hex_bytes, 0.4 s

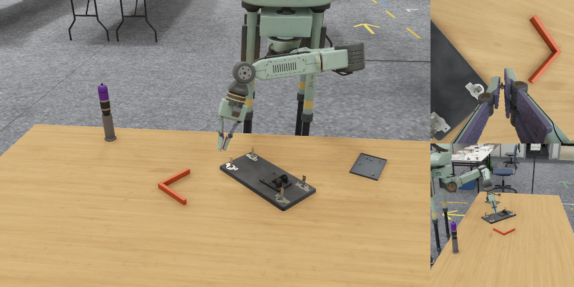R 19 665 1156, -28 92 -29, -96 -29 0, 6. Base. Camera 788, 0 50 87, 100 1 0

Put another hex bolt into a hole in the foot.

8695DE77CA7B62D2FAFFF800800800
